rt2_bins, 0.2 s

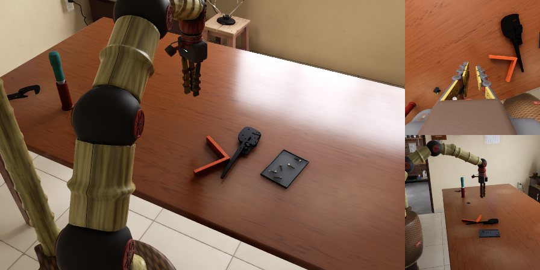R 545 523 176, 0 0 -100, 10 -99 0, 18. Base. Camera -15 -418 901, 41 64 -65, 84 -54 0

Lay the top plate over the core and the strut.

0 105 150 146 128 127 179 220 128 128 128
